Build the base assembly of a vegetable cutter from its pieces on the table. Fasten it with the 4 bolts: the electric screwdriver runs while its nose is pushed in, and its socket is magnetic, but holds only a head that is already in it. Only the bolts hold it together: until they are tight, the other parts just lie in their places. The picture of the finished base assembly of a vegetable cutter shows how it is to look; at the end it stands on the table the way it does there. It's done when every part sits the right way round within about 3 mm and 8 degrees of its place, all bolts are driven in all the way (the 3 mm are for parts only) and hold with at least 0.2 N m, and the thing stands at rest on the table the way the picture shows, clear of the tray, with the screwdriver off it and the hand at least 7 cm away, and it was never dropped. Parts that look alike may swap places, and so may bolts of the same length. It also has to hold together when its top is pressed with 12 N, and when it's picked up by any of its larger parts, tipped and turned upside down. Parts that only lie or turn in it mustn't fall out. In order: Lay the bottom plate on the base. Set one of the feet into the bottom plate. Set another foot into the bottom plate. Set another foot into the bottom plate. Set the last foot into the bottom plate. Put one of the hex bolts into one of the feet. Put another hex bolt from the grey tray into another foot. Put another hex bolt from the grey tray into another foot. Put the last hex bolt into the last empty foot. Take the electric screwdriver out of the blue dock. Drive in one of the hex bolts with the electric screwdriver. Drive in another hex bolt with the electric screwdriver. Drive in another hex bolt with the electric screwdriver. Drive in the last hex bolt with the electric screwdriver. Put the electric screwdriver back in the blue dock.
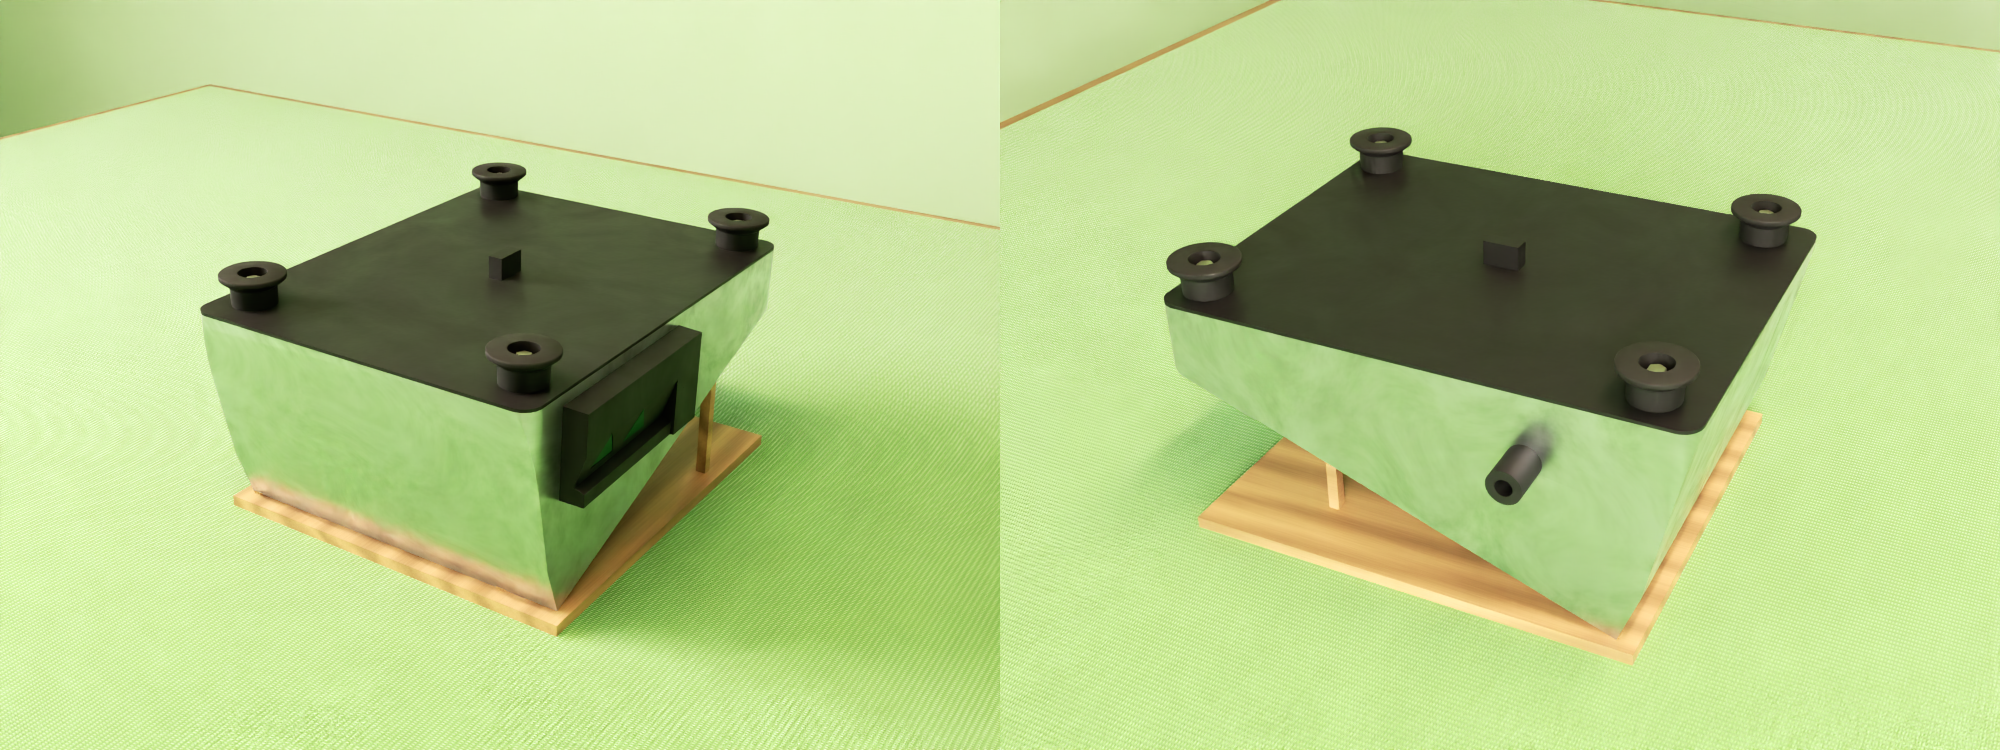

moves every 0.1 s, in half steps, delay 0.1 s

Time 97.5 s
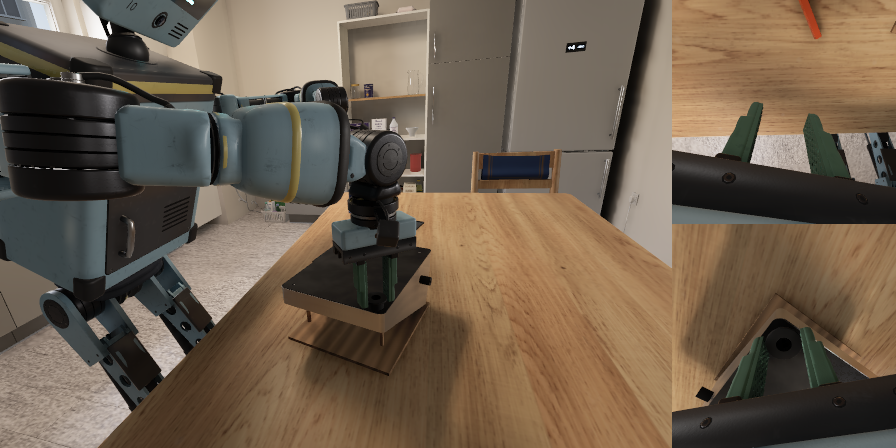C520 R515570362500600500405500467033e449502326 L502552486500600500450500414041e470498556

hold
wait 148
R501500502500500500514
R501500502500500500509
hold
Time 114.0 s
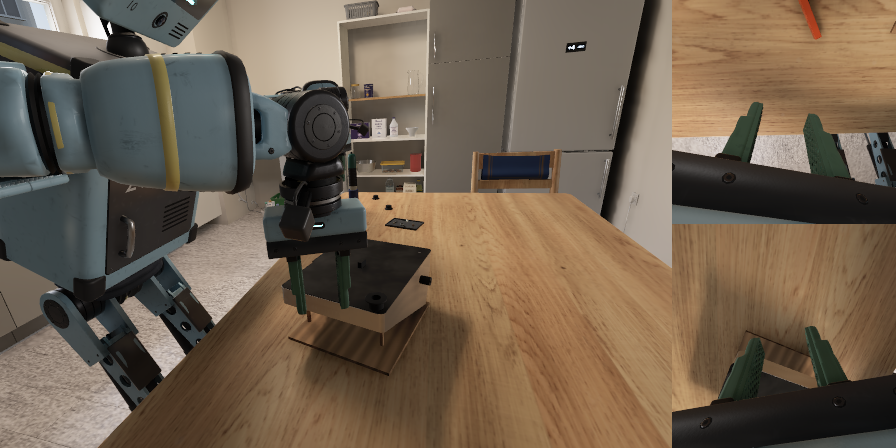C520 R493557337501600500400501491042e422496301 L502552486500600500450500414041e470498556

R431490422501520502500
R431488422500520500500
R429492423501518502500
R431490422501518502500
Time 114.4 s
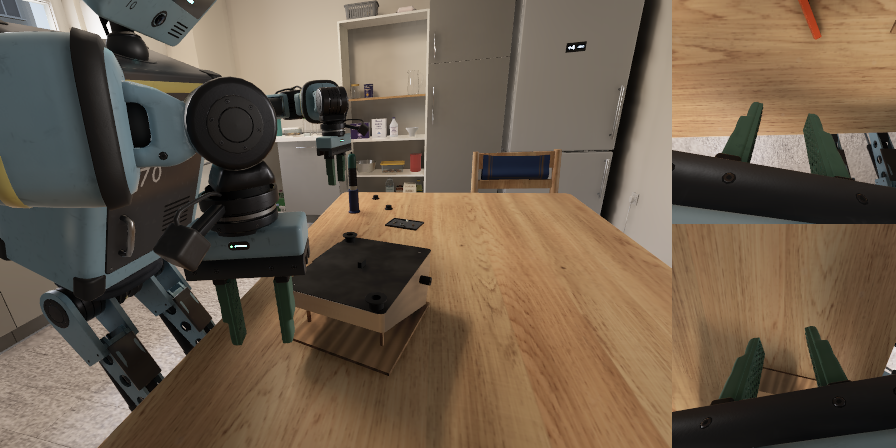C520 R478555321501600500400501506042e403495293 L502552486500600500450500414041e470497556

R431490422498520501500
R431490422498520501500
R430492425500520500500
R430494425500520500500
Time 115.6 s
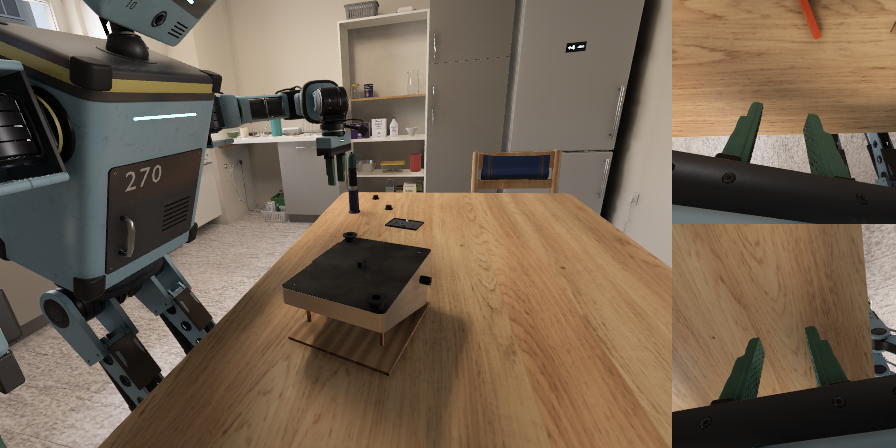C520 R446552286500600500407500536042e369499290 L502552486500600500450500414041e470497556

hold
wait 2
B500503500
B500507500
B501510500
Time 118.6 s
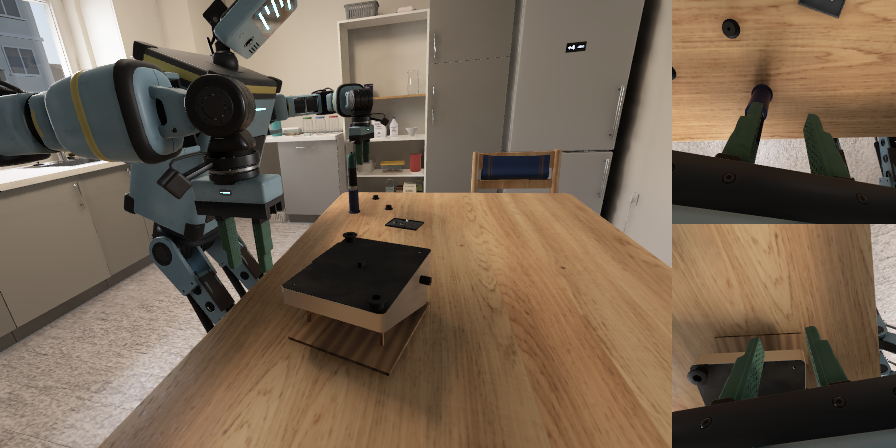C520 R471552361500600500407500536042e393499364 L526552561500600500450500414041e493497630

B501515500
B501511500
B501508500
hold
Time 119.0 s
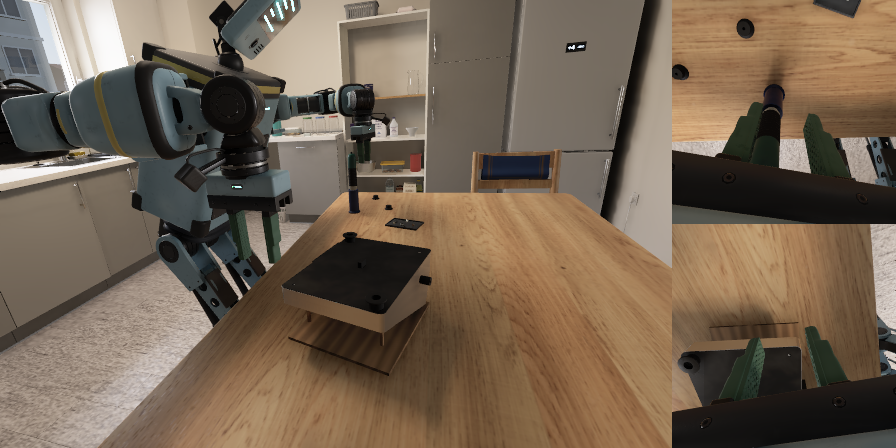C520 R473552366500600500407500536042e395499370 L528552567500600500450500414041e495497636

hold
hold
hold
hold
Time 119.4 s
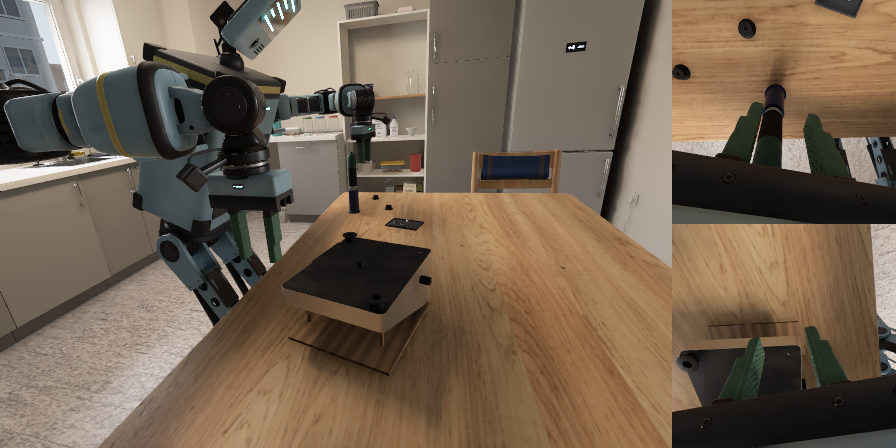C520 R473552366500600500407500536042e396499371 L528552567500600500450500414041e496497637

hold
hold
hold
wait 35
L503498501500502500504
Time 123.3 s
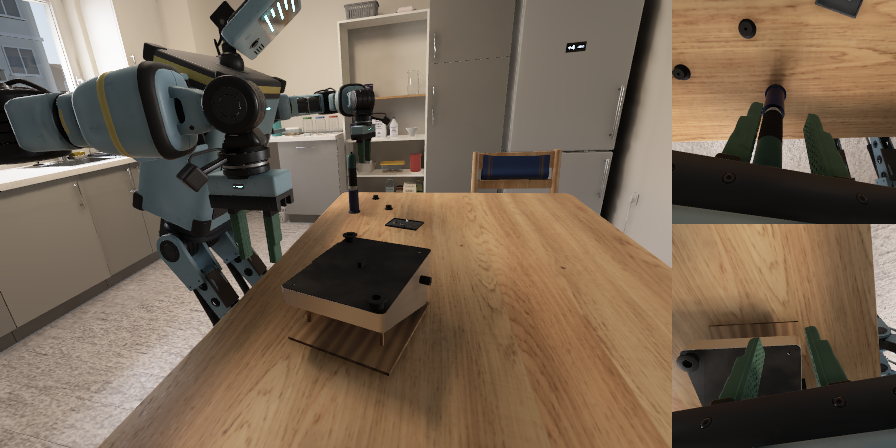C520 R473552367500600500407500536042e396499371 L528552567500600500450500414041e496497637

L505494502500506500500
L511490507500512500500
L518484511500518500500
L527478516500524500500
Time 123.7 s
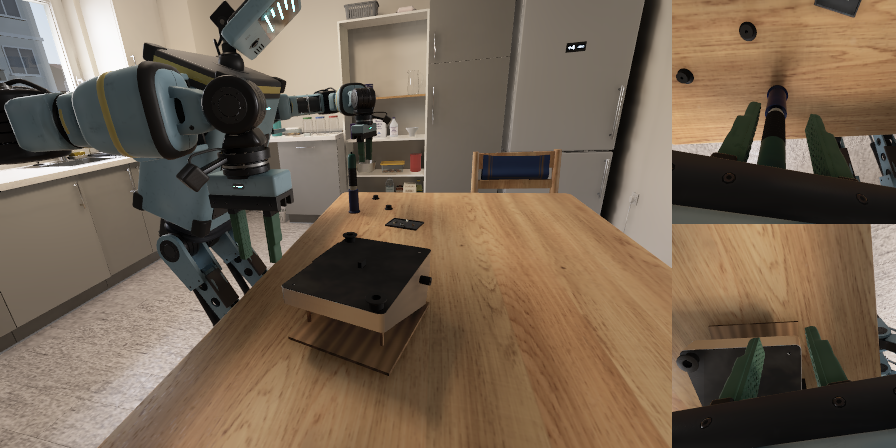C520 R473552367500600500407500536042e396499371 L530550568500600500444500417045e496497637

L532476521500530500500
L534476526500534500500
L535480532500536500500
L535484534500536500500
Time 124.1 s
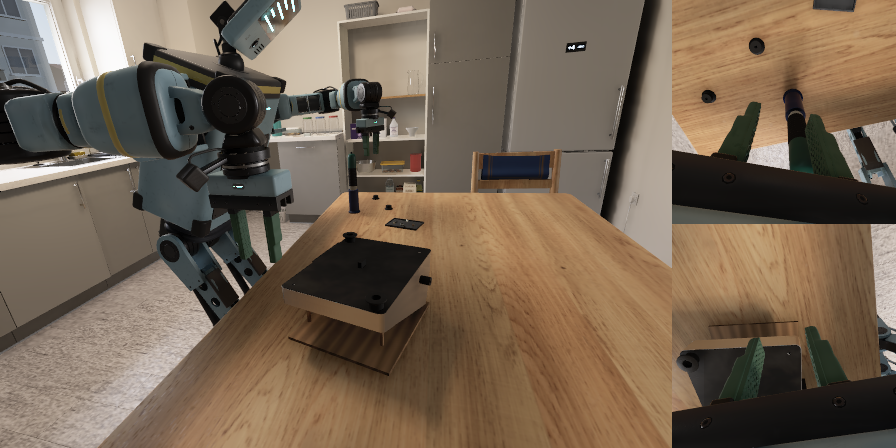C520 R473552367500600500407500536042e396499371 L536546572500600500429500429045e495496638

L534490537500536500500
L531498540502536499500
L528506543502536499500
L523510543500536500500
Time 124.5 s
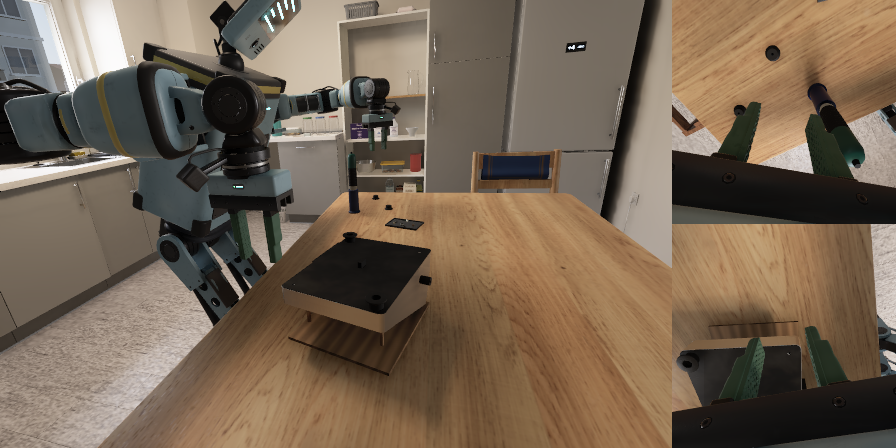C520 R473552367500600500407500536042e396499371 L544544581500600500411500454045e493496639

L519516544499536498500
L518522545499536498500
L513528542500536500500
L507532540500536500500
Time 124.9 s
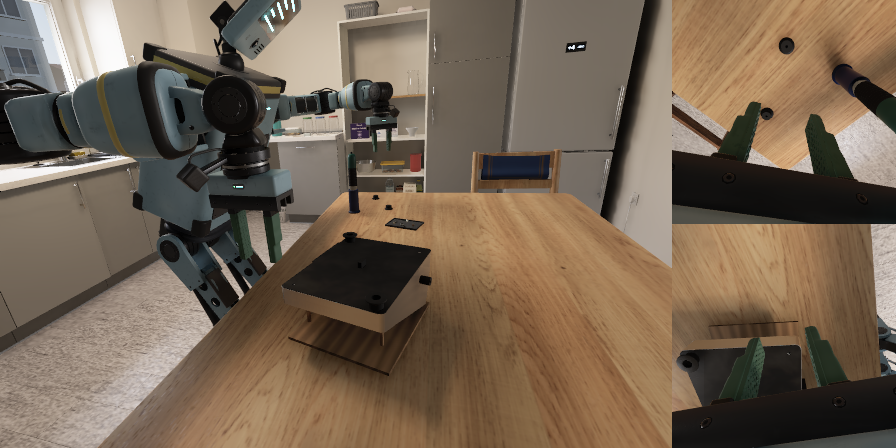C520 R473552367500600500407500536042e396499371 L548547591500600499402500479045e490498642

L505536539502536499500
L502538537502536499500
L500540536500536500500
L497542535500536500500
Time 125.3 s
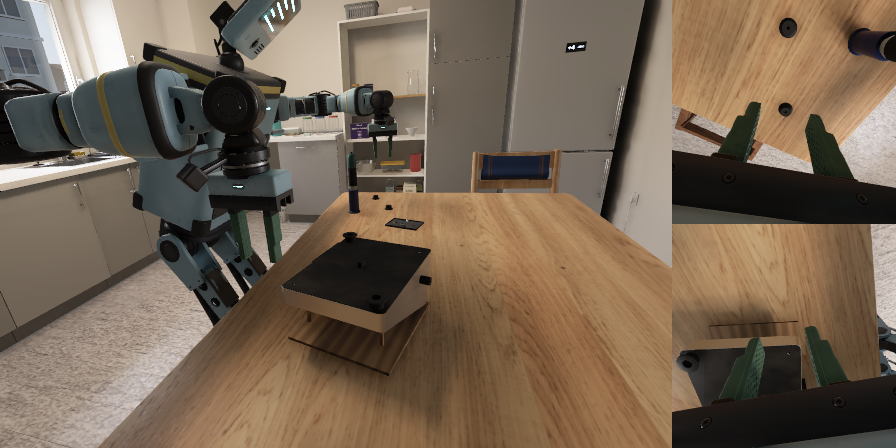C520 R473552367500600500407500536042e396499371 L549554598500600500400500503045e487500644

L495542534500536500500
L493542530500536500500
L493542530500536500500
L493544528499536498500
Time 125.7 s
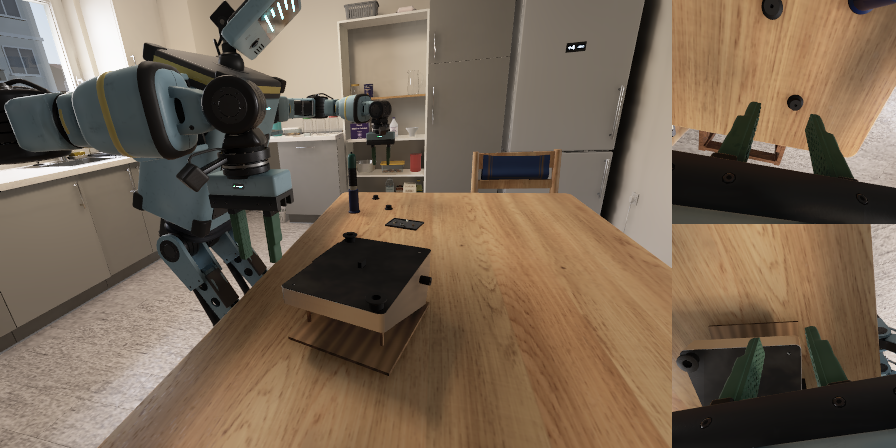C520 R473552367500600500407500536042e396499371 L548563605500600500404500529045e483502647

L490546527499536498500
L490544525500536500500
L491544522500536500500
L491546522500536500500
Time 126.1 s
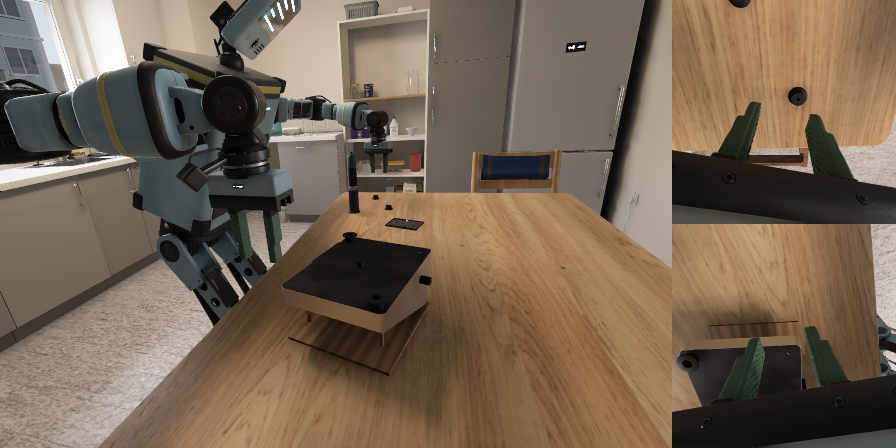C520 R473552367500600500407500536042e396499371 L546574611500600500418500557045e480503649

L491548522500534500500
L490546520500532500500e496500501
L490540514500530500500
L494530508499524498500
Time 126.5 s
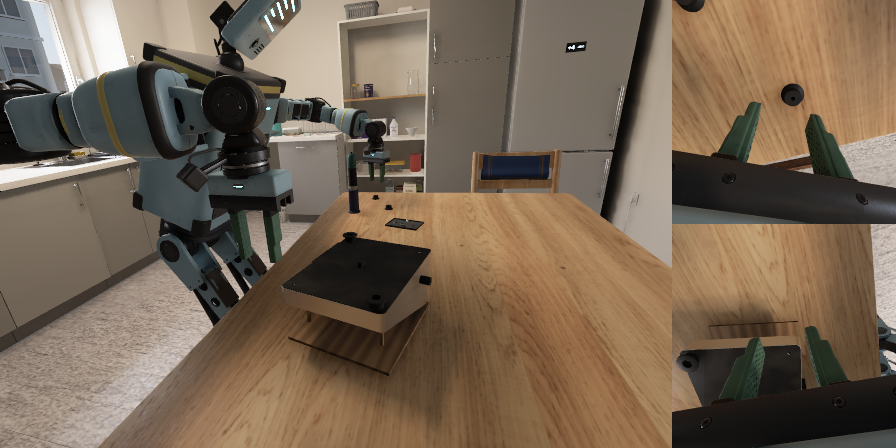C520 R473551367500600500407500536042e396498371 L544584616500600500435500576045e479504649

L496524506500516500500
L499512504500508500500
hold
hold
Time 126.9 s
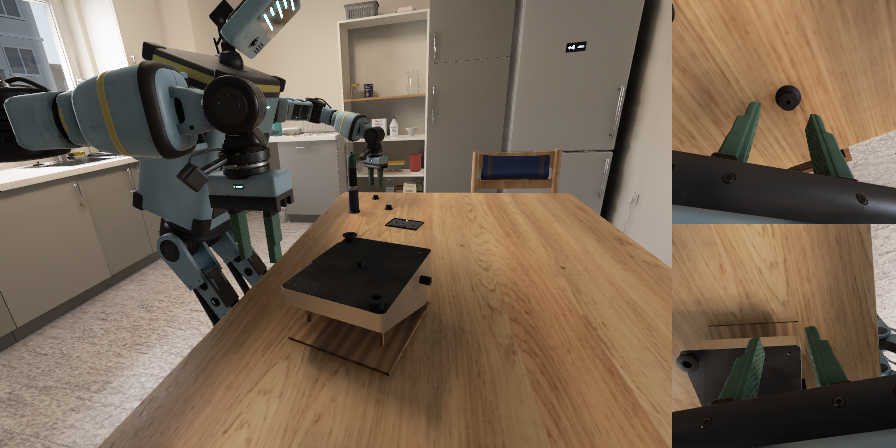C520 R473552367500600500407500536042e396498371 L543588617500600500443500582045e479505649

hold
L500500500
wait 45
L500504500
L499510503
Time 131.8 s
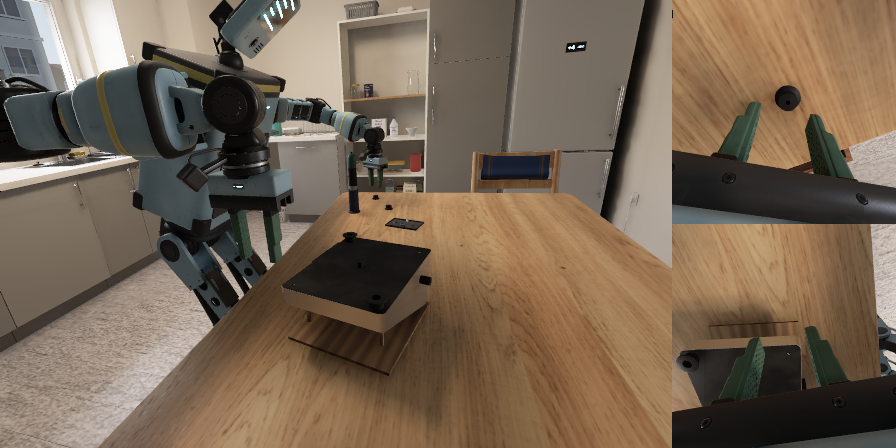C520 R473552367500600500407500536042e396498371 L543589617500600500443500582045e479505649

L499518504
L500526506
L500532506
L500536506
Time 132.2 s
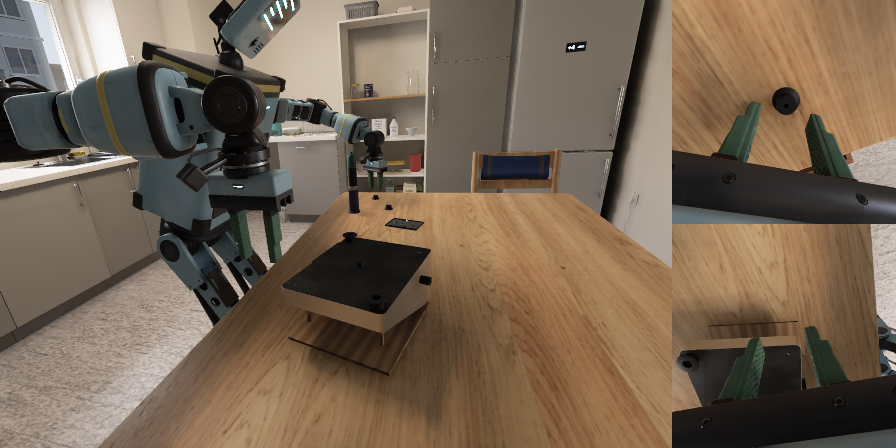C520 R473552367500600500407500536042e396498371 L543593618500600500443500582045e479505649

L499532504
L499526503
L500518500
L500512500
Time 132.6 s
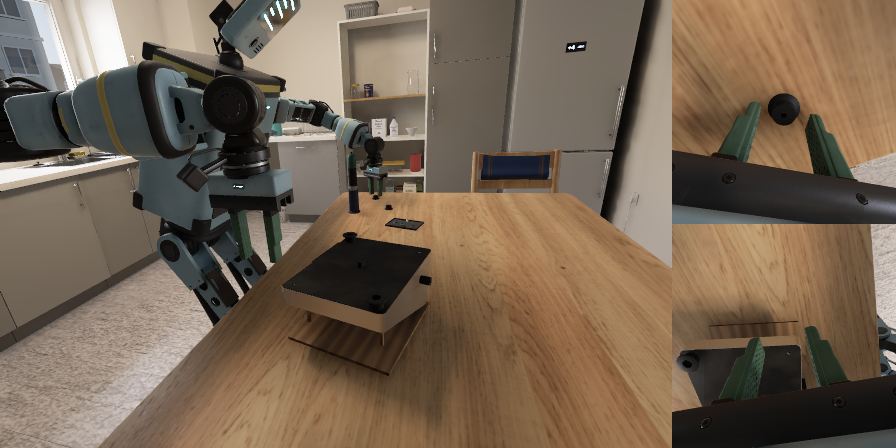C520 R473552367500600500407500536042e396498371 L543599619500600500443500582045e481508647

L500506500
hold
hold
L500500500500500500471
hold
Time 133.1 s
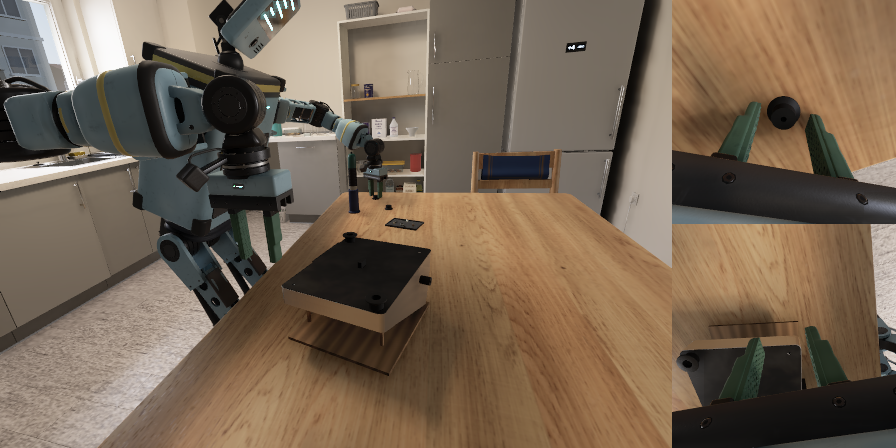C520 R473552367500600500407500536042e396498371 L543600619500600500443500582045e481508647

hold
hold
hold
hold
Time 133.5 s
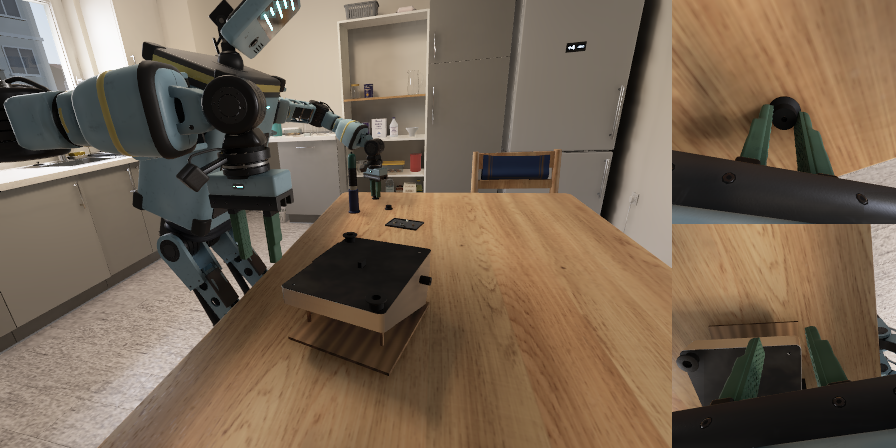C520 R473552367500600500407500536042e396498371 L543600619500600500443500582022e481508647

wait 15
R500500500500500500506 L500498500
R503498508502502499500 L499492498
R507494514506506498500 L500484494498500501500
R514490529514510497500 L498470482494496502500
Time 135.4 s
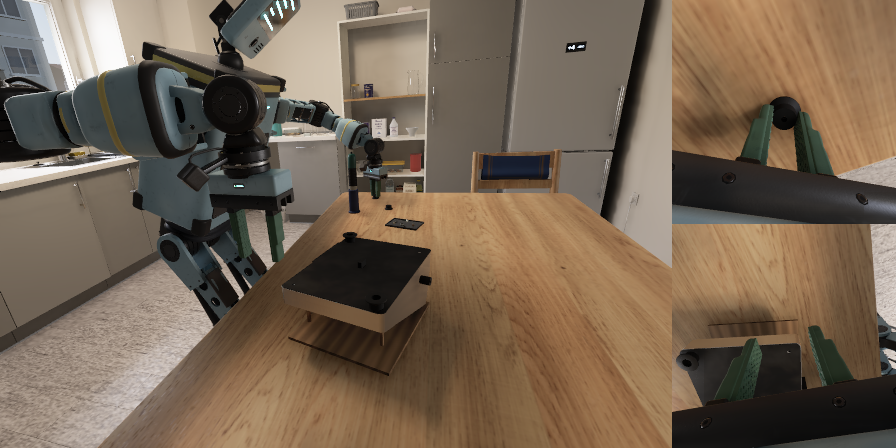C520 R473551368501600502407500538048e396498371 L543599618500600499443501582022e481507647

R521486542520514497500 L496456470491494503500
R527484552524518496500 L494440451485492505500
R528480558526522495500 L493430437479488507500
R529478564528522497500 L493426424476486510500
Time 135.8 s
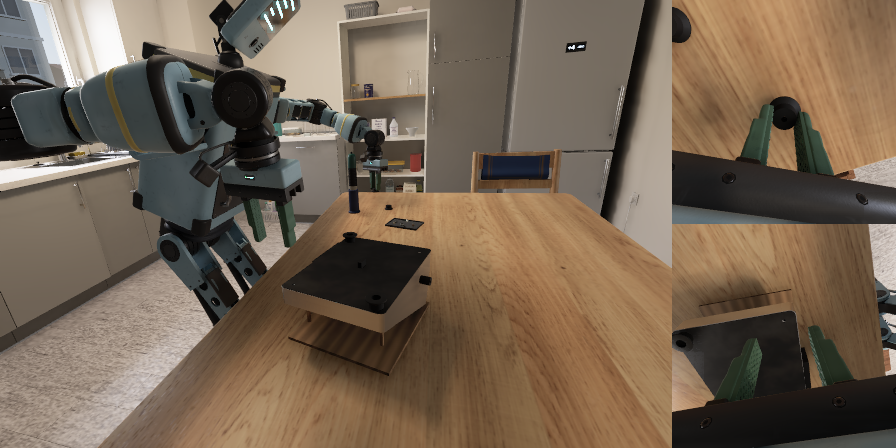C520 R479548379505598518413495549048e399497371 L542587608497599489437507578022e479505649

R532476567531522498500 L492428416476488510500
R531476565532522500500 L493430412476488510500e513486495
R530476564532522500500 L493430412476486510500
R531476565532522500500 L492426410476486510500
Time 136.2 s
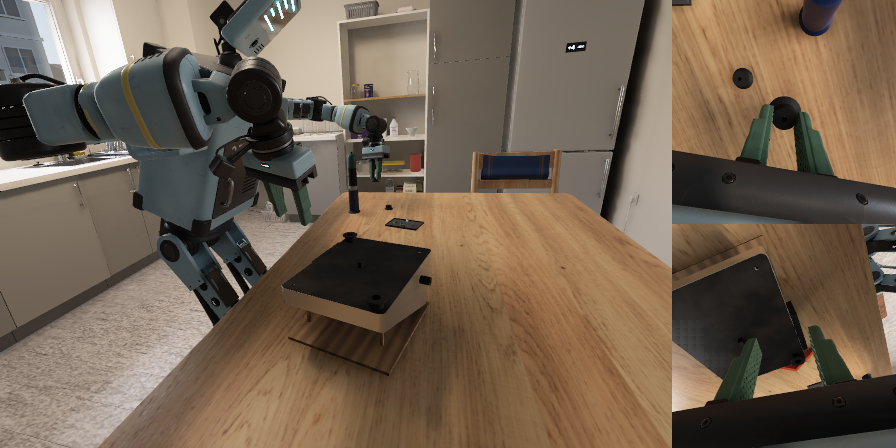C520 R485543393510592539422483560048e403498371 L540571590492595471429515569022e482503648

R531472565530520502500 L490426410477488512500
R530476564531520504500 L491432412475488513500
R532476563533520503500e519494500 L491432412475488513500
R530476564534518505500 L490432410477488514500
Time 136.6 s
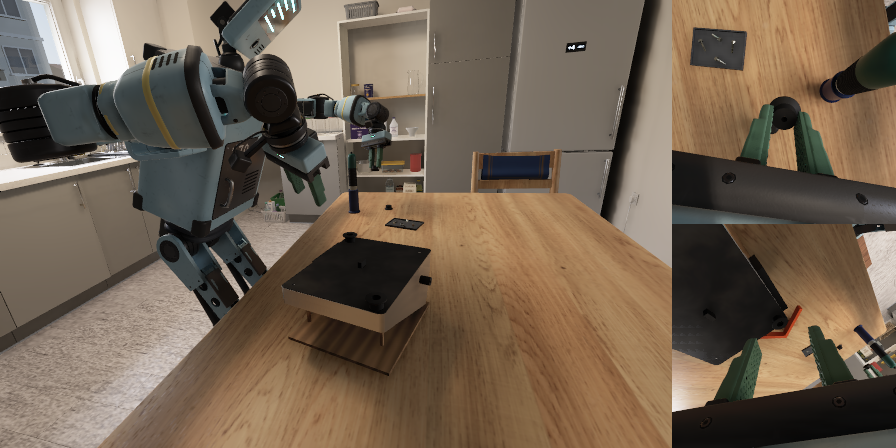C520 R492537407515581557432467566048e407498370 L538556571487588454422520559022e485501645

R530472564532518506500 L491432408477490514500
R530476564532516508500 L491434408477490514500
R530474562534516507500 L492434410477488514500
R530474562534516507500 L492434410477488514500e531490474
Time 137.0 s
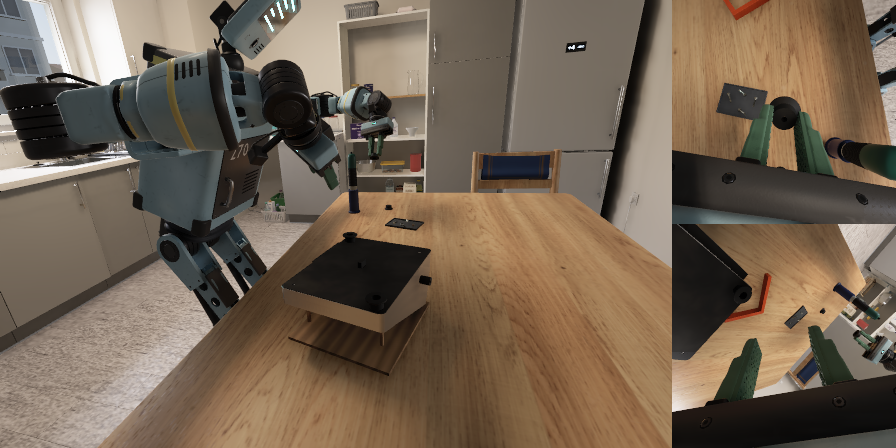C520 R499531420519566573443447563048e411498371 L536541551483577439415520549022e492500640

R528472562532514508500 L489434408478490516500
R529472564533512510500 L489432408476492517500
R530472562534512512500e527502503 L491434408476492517500
R530472562534512512500 L492434410478490516500
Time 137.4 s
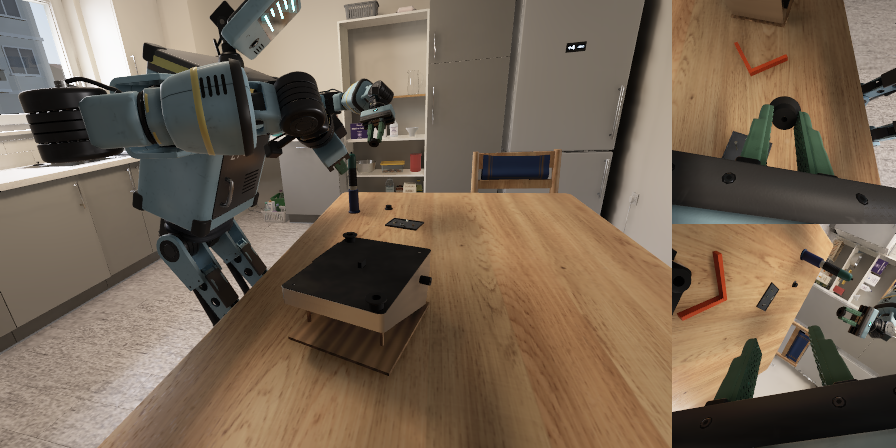C520 R505525434523548585454429553048e417499371 L534527532479564426410516540022e499499634

R529472560534510512500 L492436410479490518500
R529474560534508514500 L489438408477492519500e536496458
R529470560536508513500e534512505 L489438407477494519500
R527470559536508513500 L488440405479494518500
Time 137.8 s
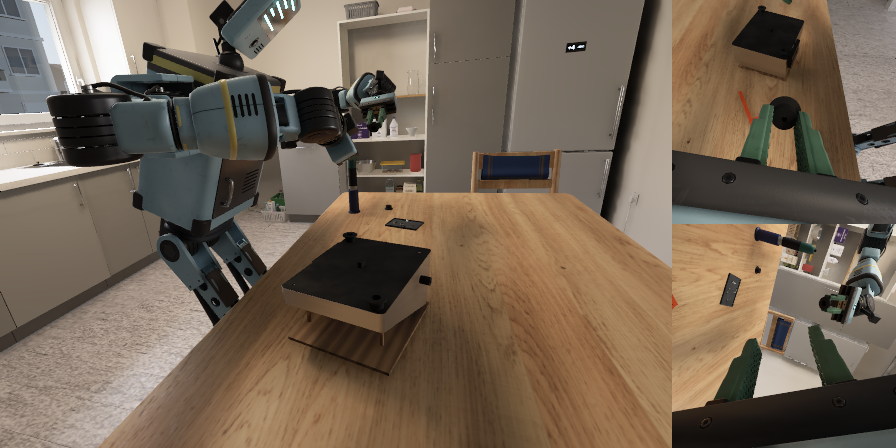C520 R511520447525528593465413535048e424502372 L532514512476548416406509532022e507497624

R527470559534506512500 L486442405479494518500
R527472560534504514500 L487452413480494515500e529498450
R529472560534502514500 L491462425484494514500
R528472558534502514500 L494474445487496511500
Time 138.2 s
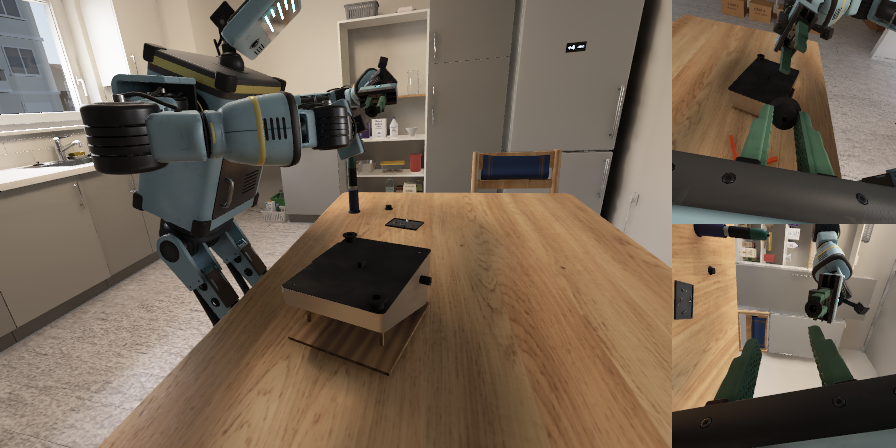C520 R516514458526509596474405516048e430504374 L530504495475535410404503528022e513497616

R527474559535500515500 L494486464492498507500
R524472557535500515500 L497492484
R526472557534498514500 L498496494498500501500
R522474552532498512500 L500500500
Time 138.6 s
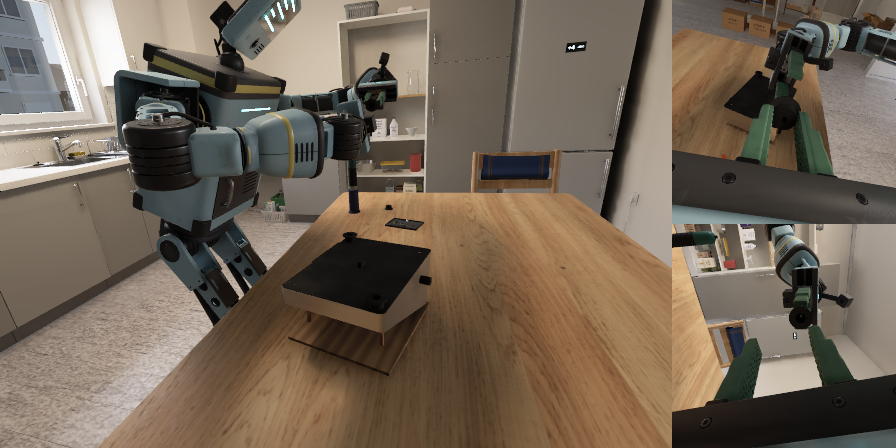C520 R523507472526485595486402488048e442514380 L528501488474529408404500527022e516498610

R519478542527498510500
R513484531519498506500
R509490520512498504500
R504494511
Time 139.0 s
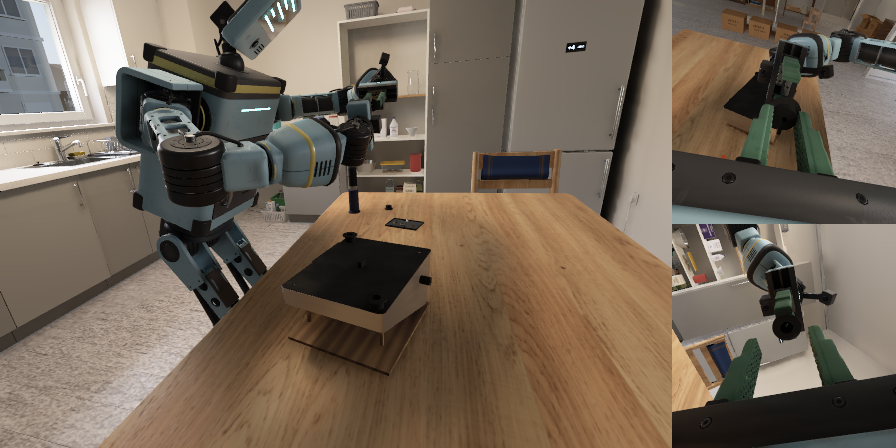C520 R526503479525472593492404473048e448520385 L529501488474529408404500527022e516498610

R501500504503500501500
hold
hold
hold
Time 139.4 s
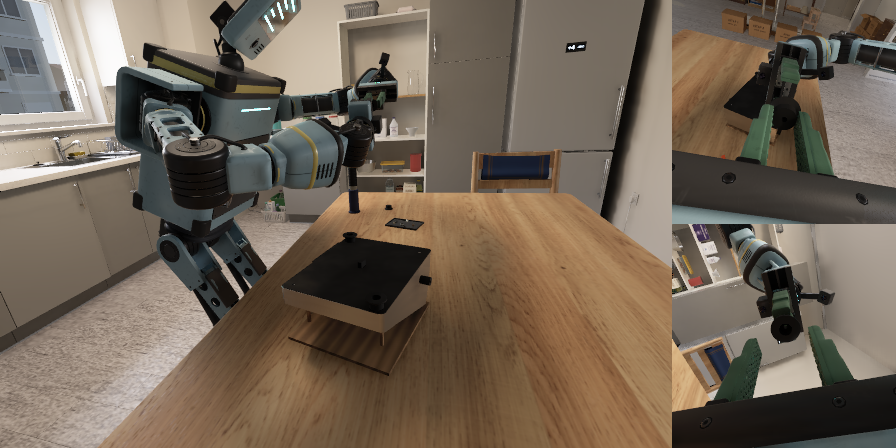C520 R526503480525471592492404472048e448521385 L529501488474529408404500527022e516498610

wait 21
R501498502
R503496508
R505496513
R505494520
R506492523
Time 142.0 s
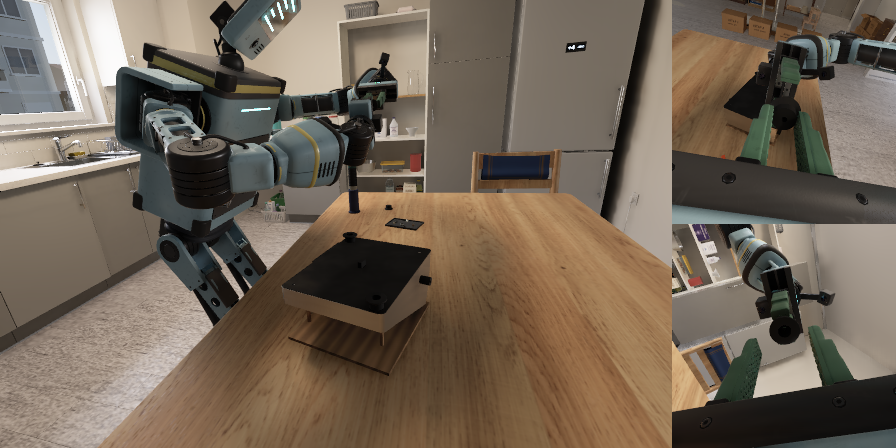C520 R527503482526471592492404472048e450521386 L529501488474529408404500527022e516498610

R507490525e518492509
R507492521
R505496515
R503498509
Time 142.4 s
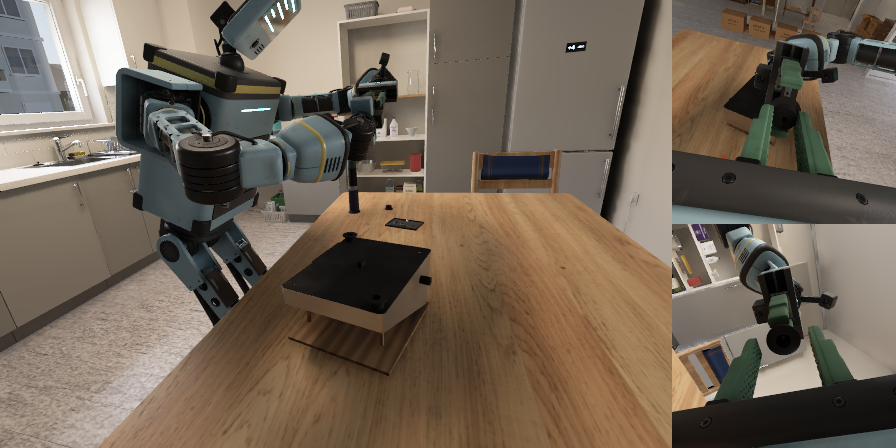C520 R528501486525471592492404472048e453520388 L529501488474529408404500527022e516498610

hold
hold
R500500500500500500481
hold
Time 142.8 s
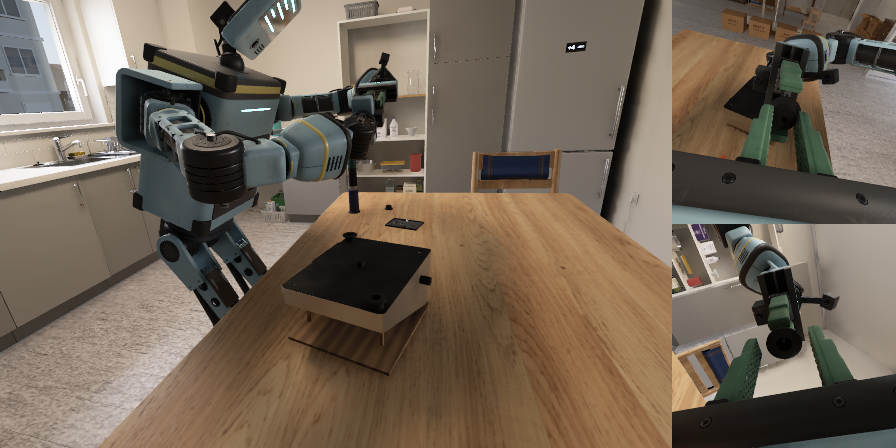C520 R528501487525471592492404472047e454520389 L529501488474529408404500527022e516498610

hold
hold
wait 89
L500500500500500500514
L500500500500500500511
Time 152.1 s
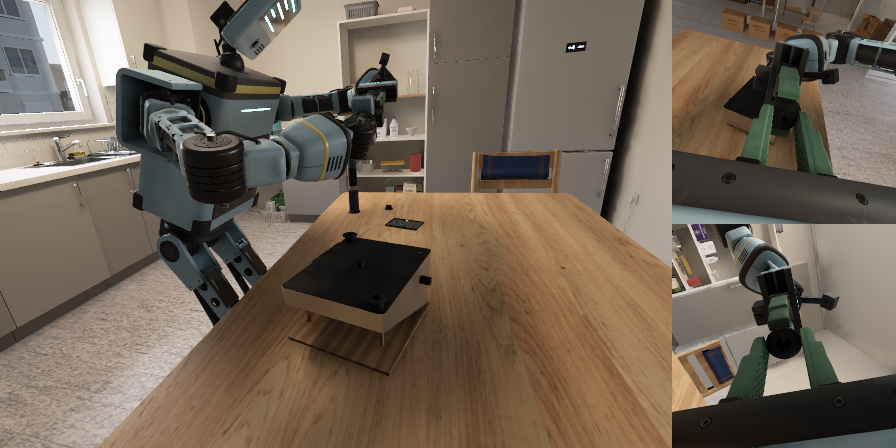C520 R528501487525471592492404472033e454520389 L529501488474529408404500527022e516498610

hold
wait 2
L501500502
L503498508
L505498521502500499500
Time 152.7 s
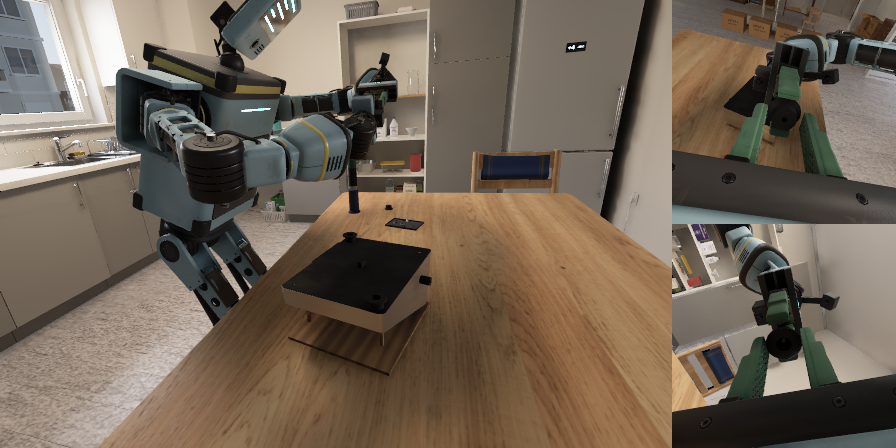C520 R528501487525471592492404472033e454520389 L529501488474529408404500527033e516498610

L510502535505500496500e489492523
R501504496496500501500 L513512550510502492500
R501508489492500501500 L515524562514502491513
R504516480485502501500 L519540572519502487500e476492540
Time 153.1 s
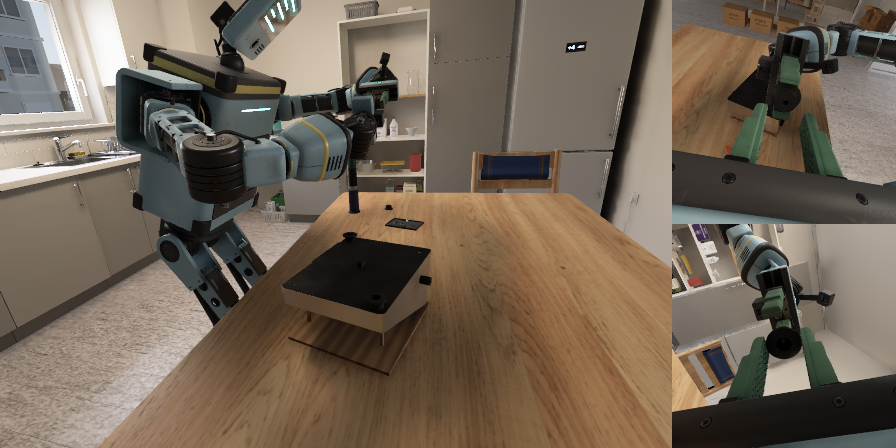C520 R528501487526473593493404474033e453518388 L531502497475534410404502528033e512497617

R505524473479502501500 L520556578524504485500
R508532461473500501500 L521564579528506484500
R509540452466500501500 L521574579530506483500
R509542446463500502500 L521574579530506481500e479496531
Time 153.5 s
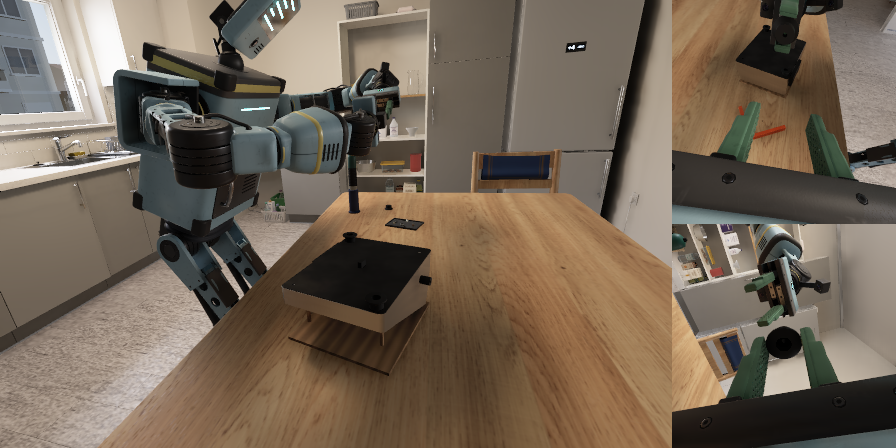C520 R530507480527489596493401490033e450509384 L535514514477553418405507531046e507497624

R507542447463500502500 L519574578528508482500
R507542447463500502500 L518574576528508484500
R507540447462498500500 L517576574530508483500
R509544446463498502500 L517580574531508485500e486500515
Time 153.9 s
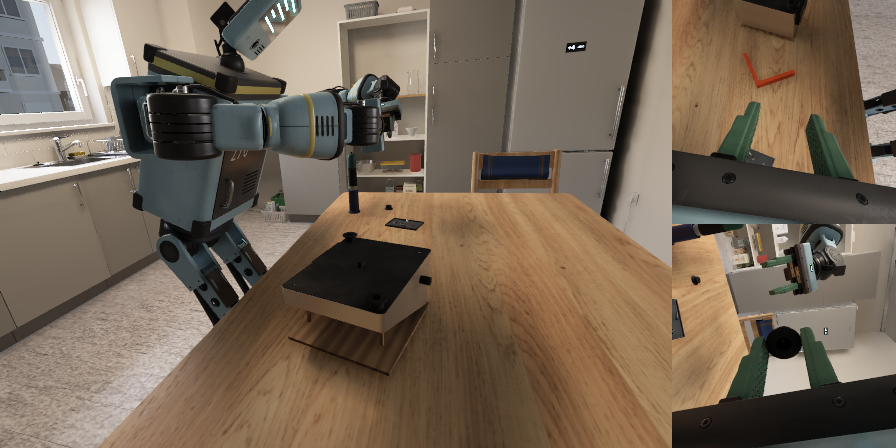C520 R531516468527515595494402517033e448499381 L539530530481571432409512539046e503498630

R509544446463498502500 L519580574529508486500
R509542446463496502500 L519580574529508486500
R508544444463496502500 L517582573531508485500
R508542444463496502500 L519580572531510485500
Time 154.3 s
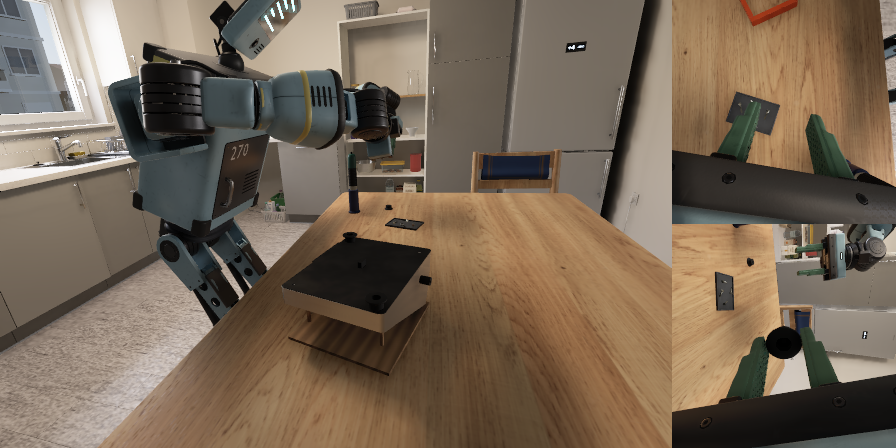C520 R533525457524541588495410543033e448492382 L543548546486586450413513547046e501499633

R508544444463496502500e510466511 L518580570530510488500e496504506
R508544444463496504500 L518580570530510488500
R508542442463496504500 L518578570530510488500
R508544442463494504500 L515580569530510488500
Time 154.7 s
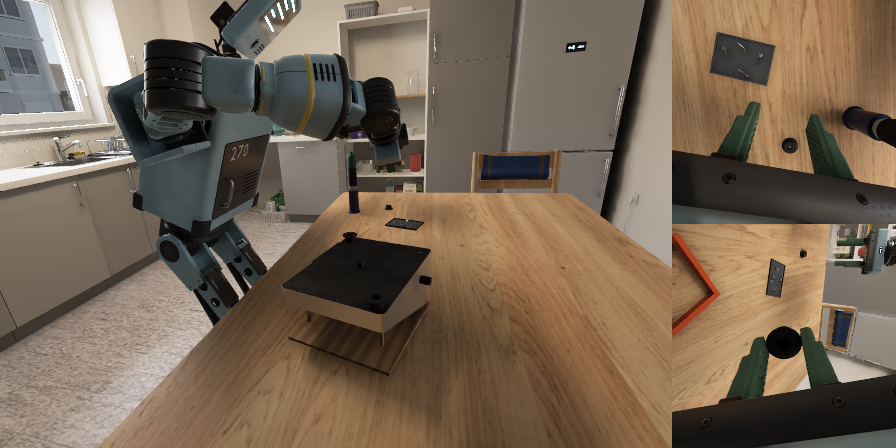C520 R535535444521563575495425566033e450486384 L547565561492595471418510556046e500501633

R508544442463494504500 L516580564530510488500
R508542442463494504500 L515574556528510490500
R506542443463492504500 L513564544525508491500e511508488
R506544445463492504500 L509548531519506493500
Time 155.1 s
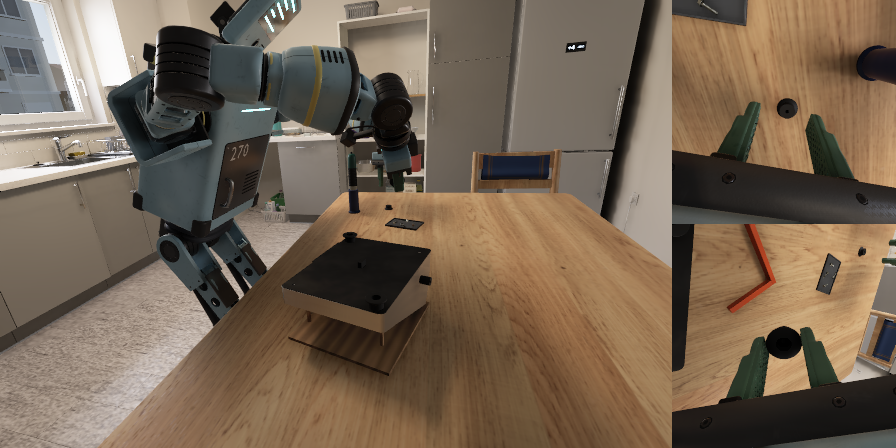C520 R536543433516580558494442581033e453483387 L550580573497599490422504563046e500504633

R506542445464492506500 L506532517511504496500
R506542445464494506500 L501520510506502498500
R506544443464494506500
R504546446465492508500e526510519
